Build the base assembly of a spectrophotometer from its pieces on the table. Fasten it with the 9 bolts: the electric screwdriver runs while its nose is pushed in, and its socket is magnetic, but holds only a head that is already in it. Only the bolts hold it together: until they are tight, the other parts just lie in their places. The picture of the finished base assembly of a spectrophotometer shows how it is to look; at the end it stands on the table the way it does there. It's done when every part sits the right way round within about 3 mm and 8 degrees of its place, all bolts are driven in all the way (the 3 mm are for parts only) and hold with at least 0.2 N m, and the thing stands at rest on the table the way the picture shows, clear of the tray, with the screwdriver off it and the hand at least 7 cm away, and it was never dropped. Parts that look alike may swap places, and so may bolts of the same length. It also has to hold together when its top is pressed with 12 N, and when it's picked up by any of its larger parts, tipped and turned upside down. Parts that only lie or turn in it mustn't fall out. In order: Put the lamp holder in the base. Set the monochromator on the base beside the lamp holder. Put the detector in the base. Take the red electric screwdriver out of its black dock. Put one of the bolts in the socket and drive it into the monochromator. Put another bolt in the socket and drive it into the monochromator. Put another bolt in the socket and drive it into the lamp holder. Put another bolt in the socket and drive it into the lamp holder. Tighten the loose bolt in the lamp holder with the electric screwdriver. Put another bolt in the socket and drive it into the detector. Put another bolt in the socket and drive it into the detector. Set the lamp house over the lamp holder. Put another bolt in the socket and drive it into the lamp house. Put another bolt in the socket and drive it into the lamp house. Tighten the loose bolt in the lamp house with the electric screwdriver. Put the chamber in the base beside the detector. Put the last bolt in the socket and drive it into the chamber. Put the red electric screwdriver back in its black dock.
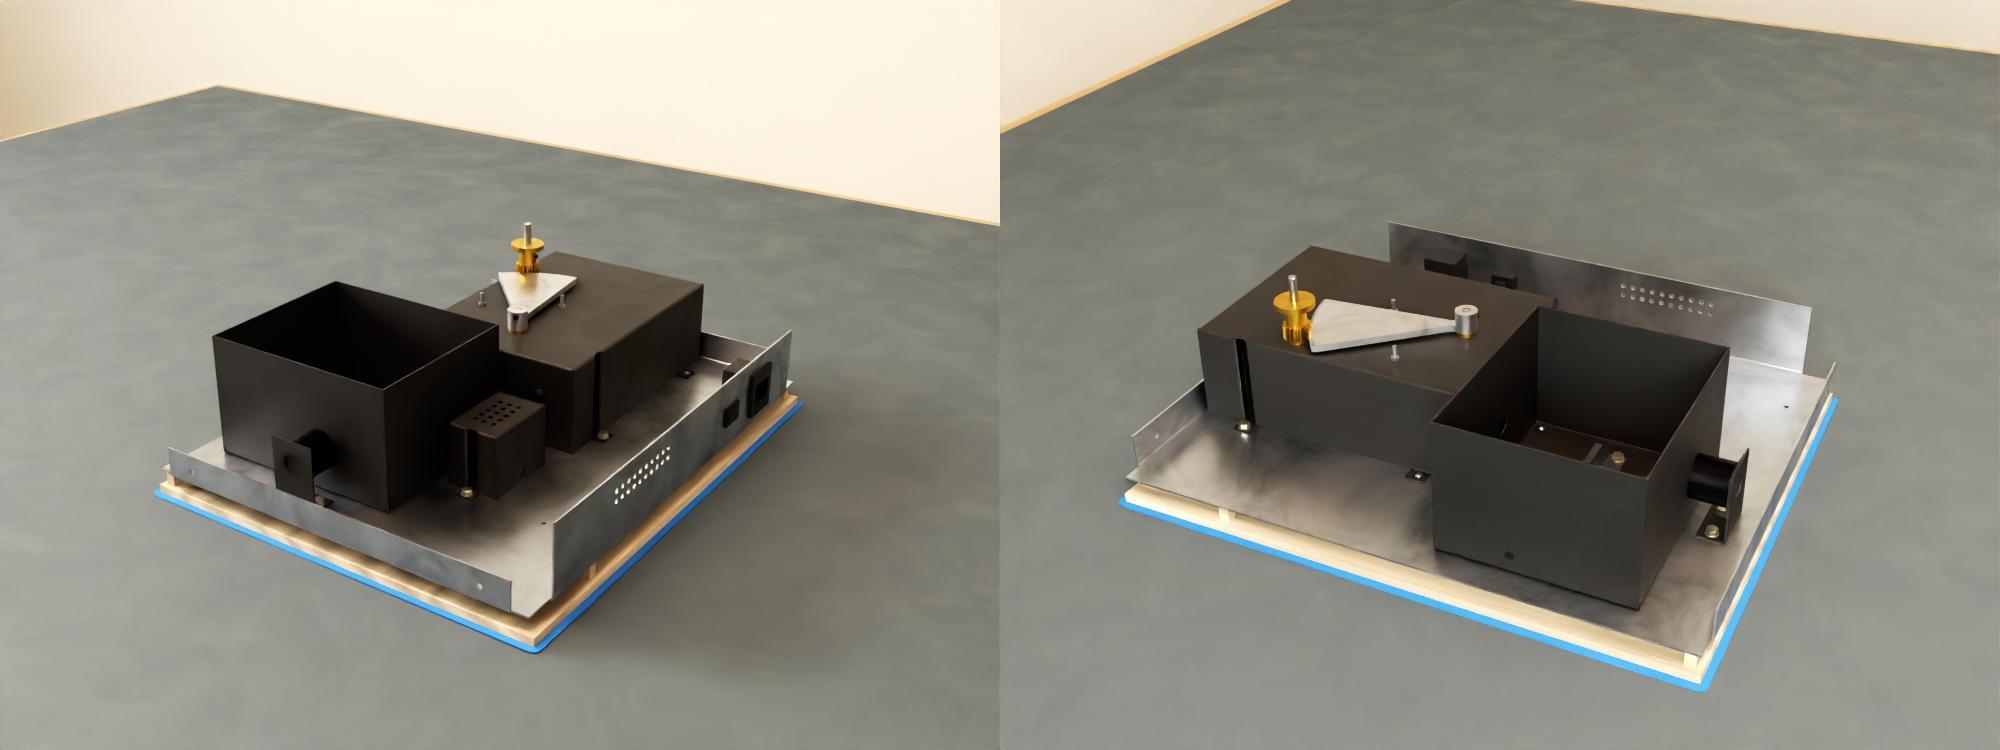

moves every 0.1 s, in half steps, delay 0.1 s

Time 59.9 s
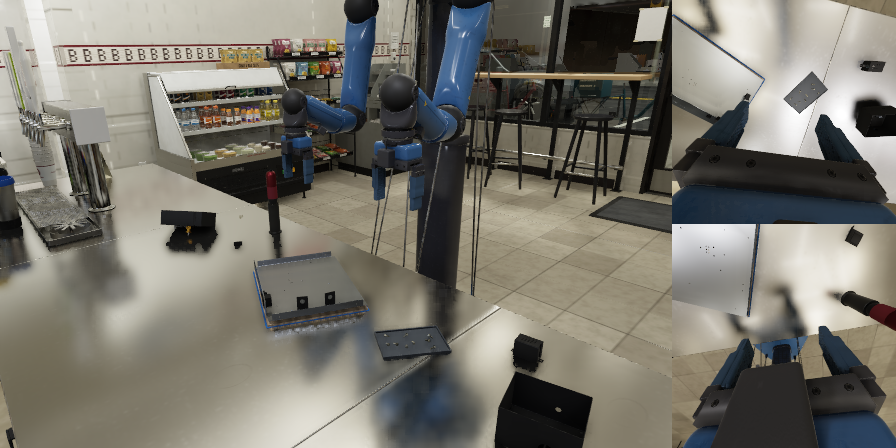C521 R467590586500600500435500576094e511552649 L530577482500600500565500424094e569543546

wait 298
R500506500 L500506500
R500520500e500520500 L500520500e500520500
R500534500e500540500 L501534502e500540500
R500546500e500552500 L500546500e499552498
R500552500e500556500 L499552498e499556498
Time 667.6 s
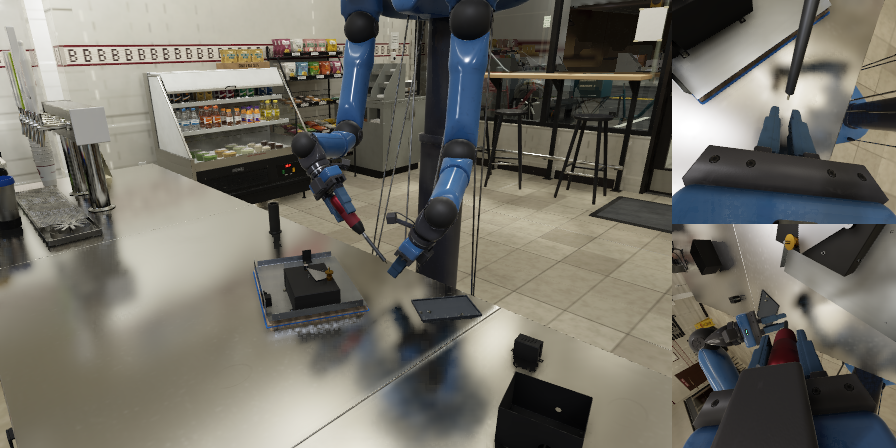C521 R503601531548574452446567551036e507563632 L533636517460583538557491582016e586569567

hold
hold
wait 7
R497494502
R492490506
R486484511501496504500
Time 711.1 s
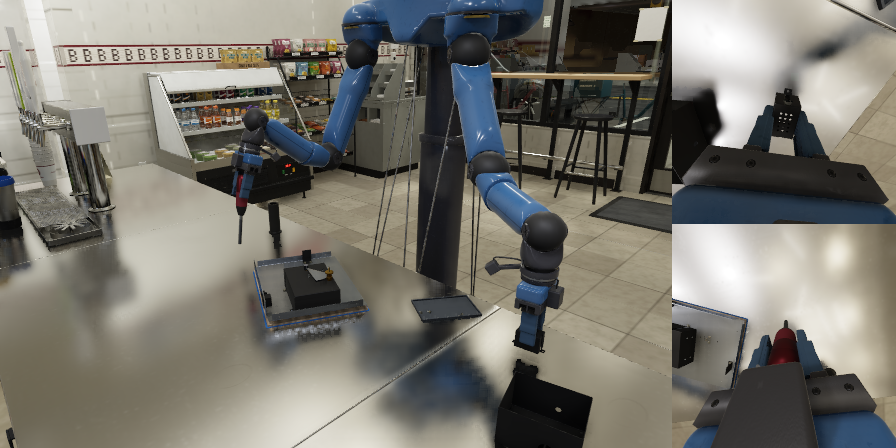C521 R422600580474594478436500577036e491583638 L593635441501600495567503574031e592571524

L477408465467514499500
L467408465466520498500
L447416469469530495500
L431426477475538493500
L418436484478544491500
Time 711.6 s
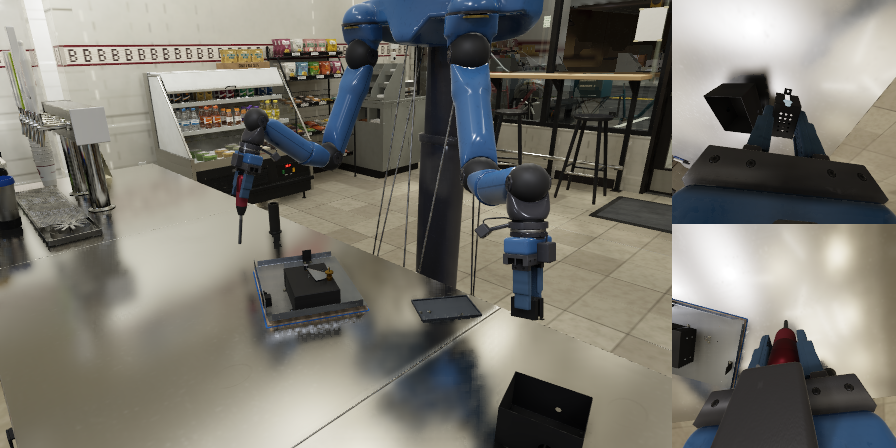C521 R422600580474594478436500577036e491583638 L583611432499594466581521554031e587575529

L411444491482548489500
L407452499483550488500
L405458506485552486500
L404462512485552486500
L404464514486552485500
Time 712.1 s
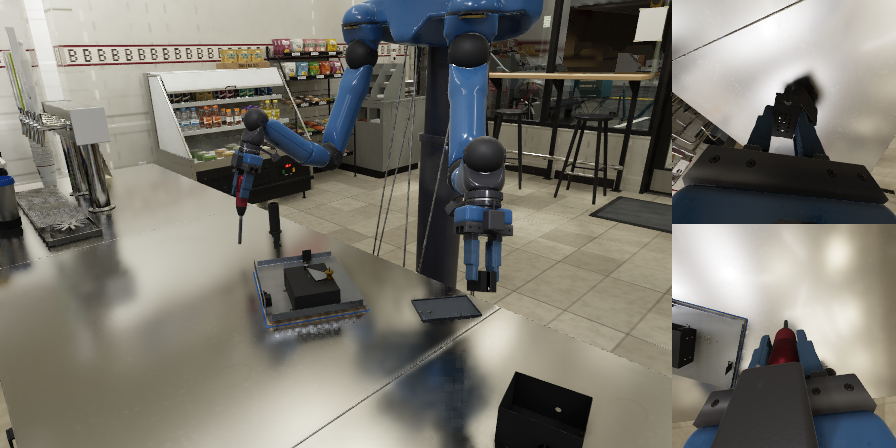C521 R422600580474594478436500577036e491583638 L560598431491588454598516512031e580575530

L402470523488554484500
L402474526485554484500
L401478531485552484500
L403478537488552484500
L404482542490554483500
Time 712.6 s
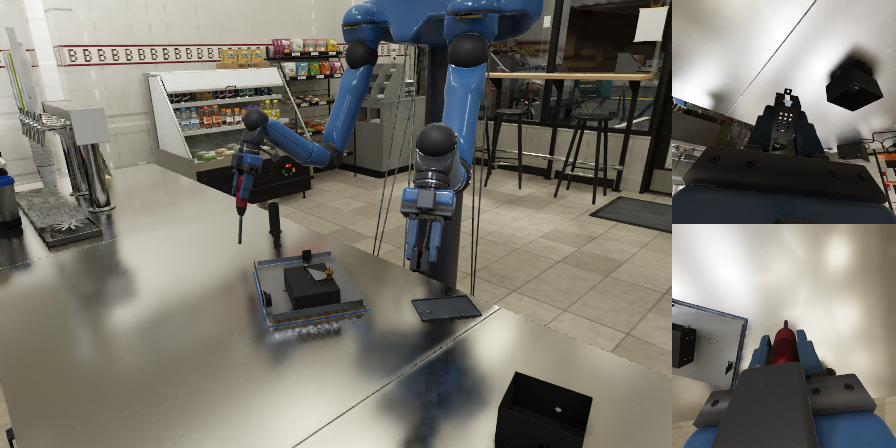C521 R422600580474594478436500577036e491583638 L529590438479584450590497457031e570575534

L405486546488554481500
L407488552487552482500
L409490555487552482500
L414494559487554482500
L417496562488554484500
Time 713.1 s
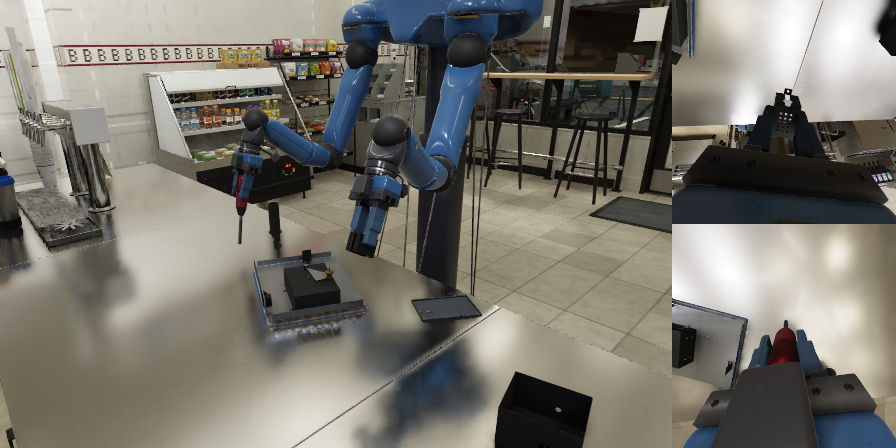C521 R422600580474594478436500577036e491583638 L506587451470583453559478423031e562574537

L420498567490554483500
L422500570488554481500
L424504576487552482500
L427508579487552482500
L434512582490554483500
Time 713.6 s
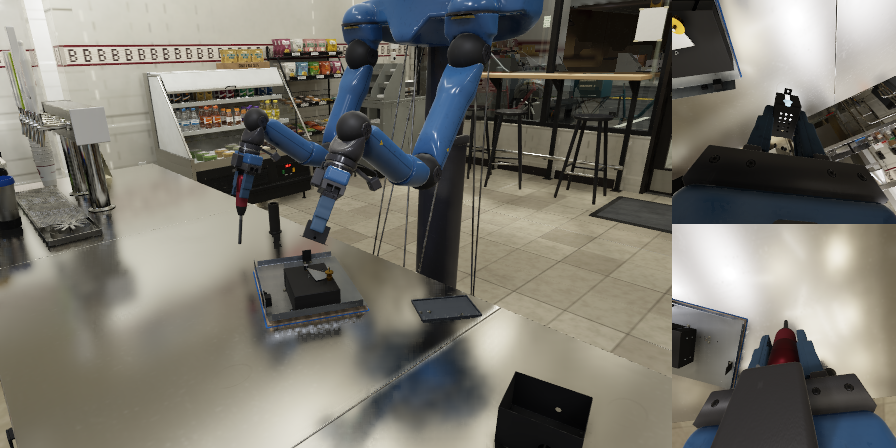C521 R422600580474594478436500577036e491583638 L483587469462584461508461408031e554574543

L438514584491554482500
L443518587490554483500
L448524591490554483500
L454528592491554482500
L458530591492554479500
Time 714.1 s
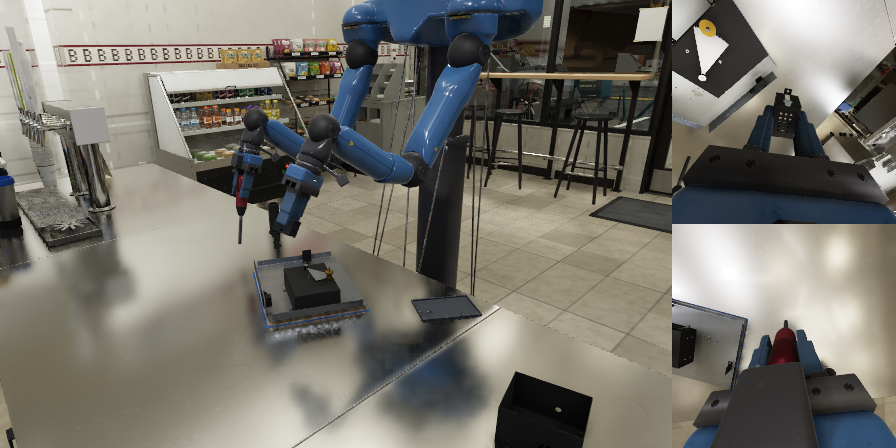C521 R422600580474594478436500577036e491583638 L465593496461588474450456425031e547575553

L464538589494552479500
L473546587497550480500
L485552581501546477500
L494552569501536477500
L502544546502522483500
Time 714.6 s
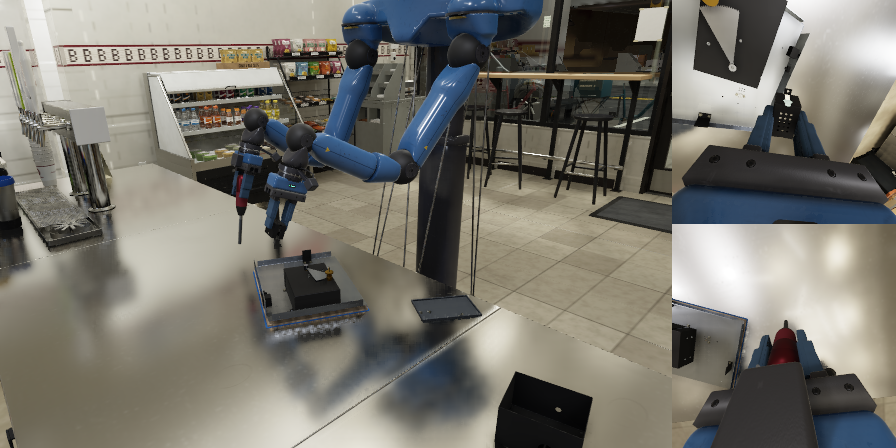C521 R422600580474594478436500577036e491583638 L457604517470594487416467457031e543574558

L506536525505512486500
L509528516504508489500
L510526510504504489500
L510526510504502489500
L508526511503504490500
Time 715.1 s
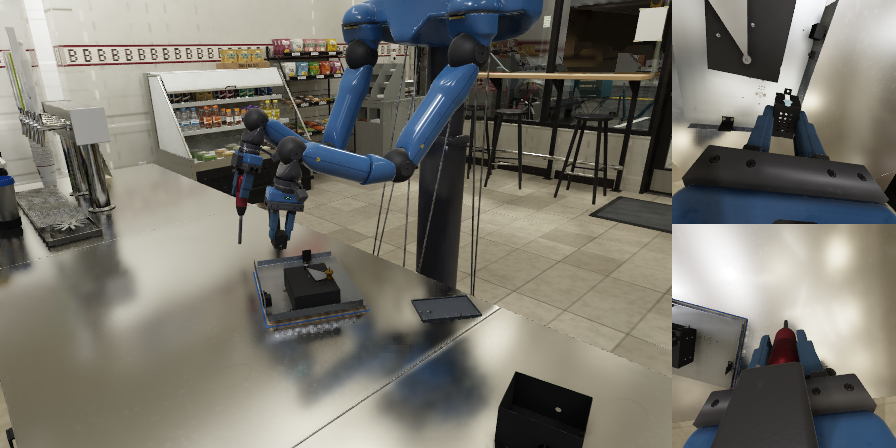C521 R422600580474594478436500577036e491583638 L458614525482598494407481468031e541573560

L508526511503504490500
L510526510503504490500
L510526510504504492500
L510526510504504492500
L510524510503504490500
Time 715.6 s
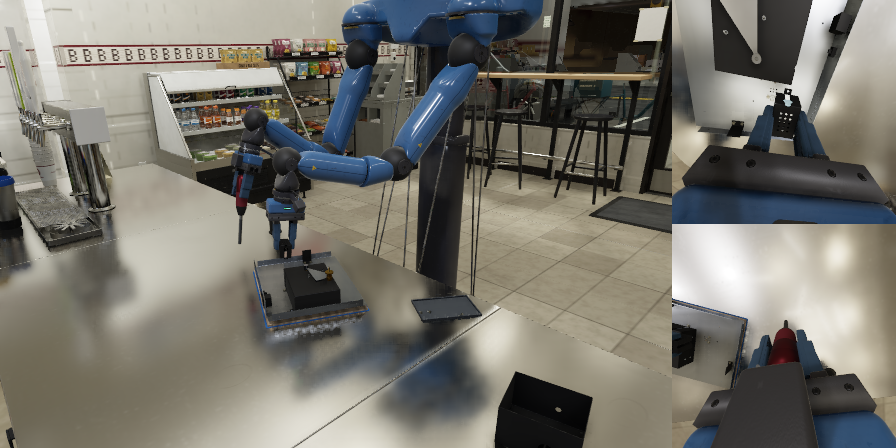C521 R422600580474594478436500577036e491583638 L460622528491600497405490471031e539572560

L510526510503504490500
L507526510503502490500
L506526508504502492500
L504526505
L504526502
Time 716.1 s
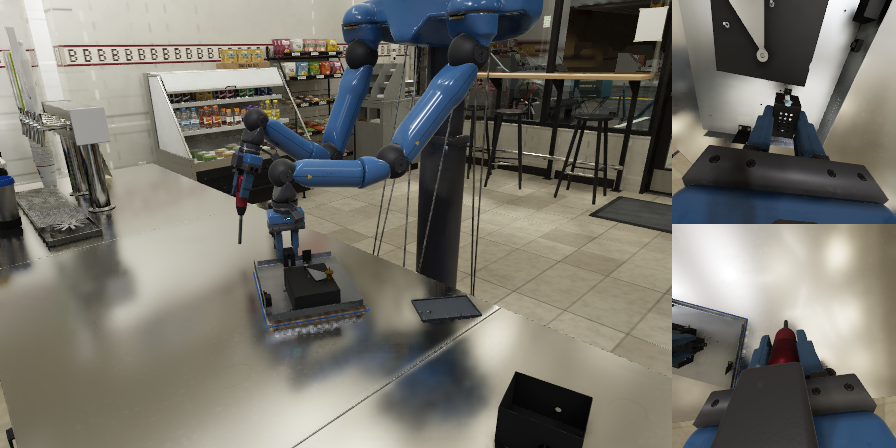C521 R422600580474594478436500577036e491583638 L462631530500600501403500474031e537570560

L503520500
L501512502
hold
L500500500
hold
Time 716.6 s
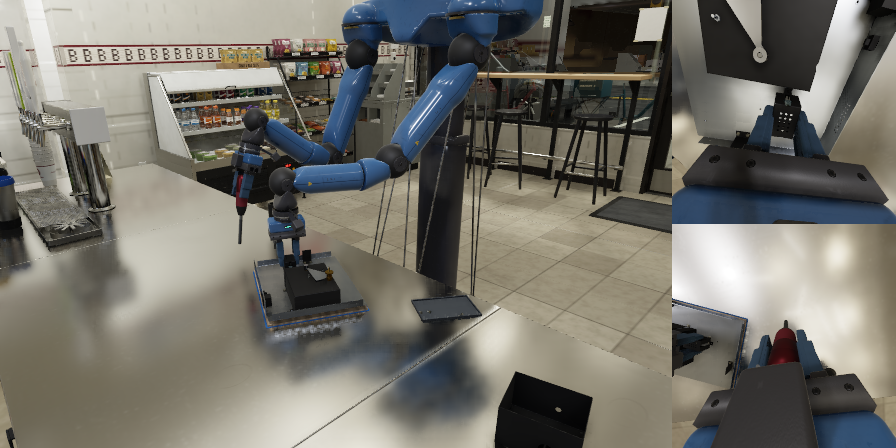C521 R422600580474594478436500577036e491583638 L462635531500600501403500474031e537570560

hold
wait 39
L501502502
L501508502
L501516502
L503520500
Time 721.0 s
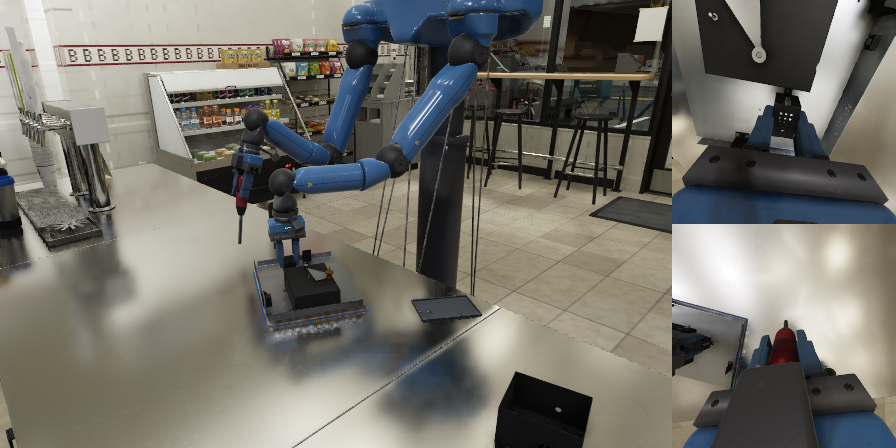C521 R422600580474594478436500577036e491583638 L462636531500600501403500474031e537570560

L504518502
L502516503
L501510502
L500504500
hold
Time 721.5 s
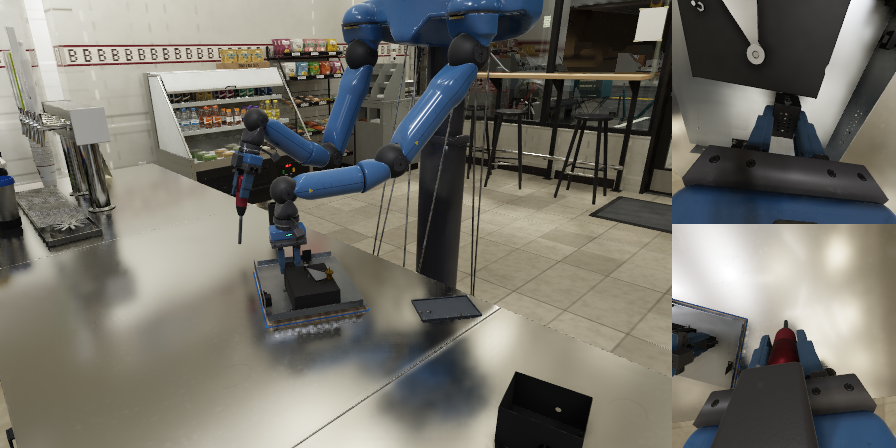C521 R422600580474594478436500577036e491583638 L463641531500600501403500474031e536570560

hold
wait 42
L501496502500498500500
hold
L498500501
hold
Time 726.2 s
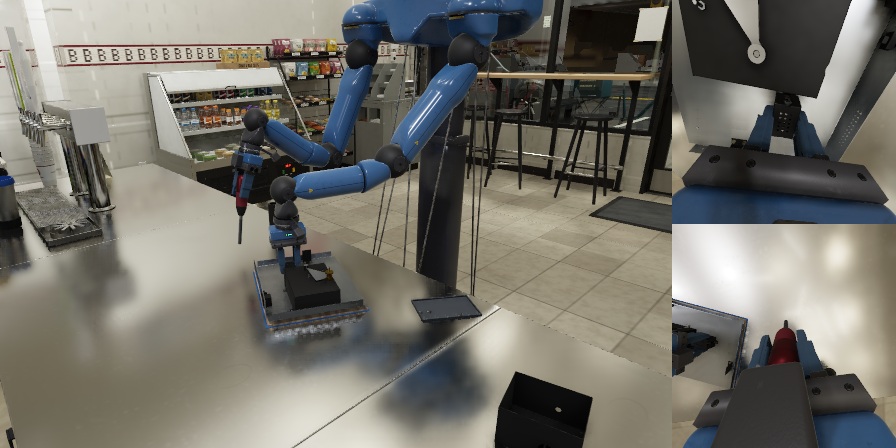C521 R422600580474594478436500577036e491583638 L463641531500600501404500473031e537570560

L500500500
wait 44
L500500500500500500515
L500500500500500500509
hold
hold
hold
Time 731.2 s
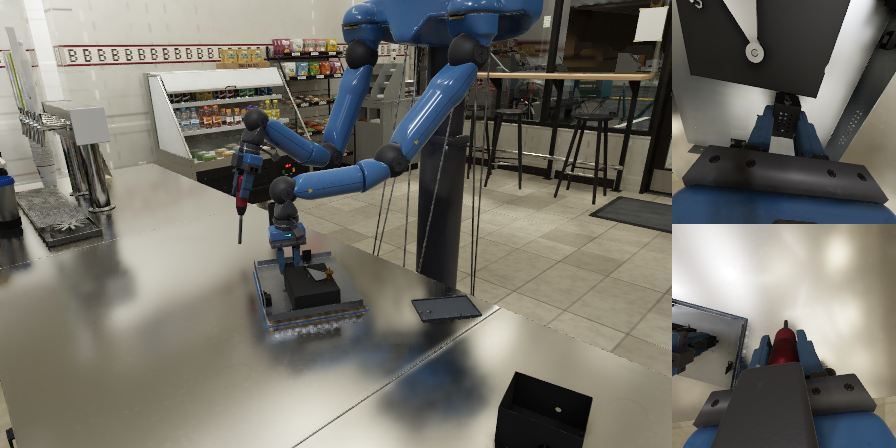C521 R422600580474594478436500577036e491583638 L462641531500600501404500473036e536570560

hold
hold
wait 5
L503496500
L503492500
L500490500
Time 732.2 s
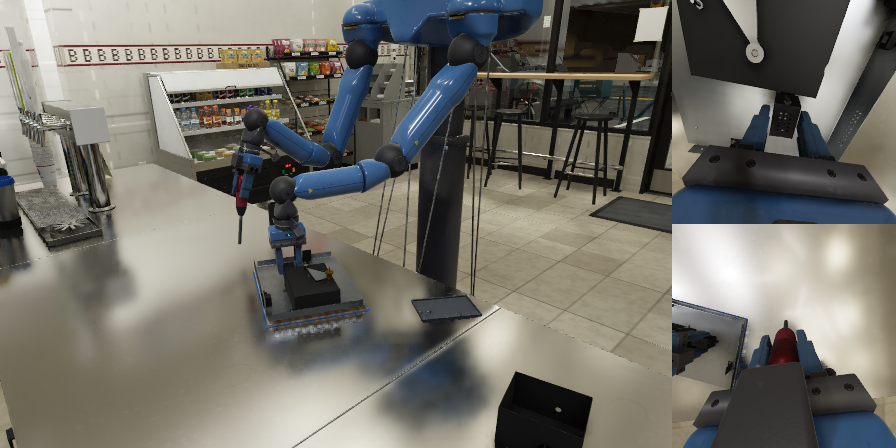C521 R422600580474594478436500577036e491583638 L463640531500600501404500473040e536570560

L500486500
L500484500
L503484500
L501484502
L501488502
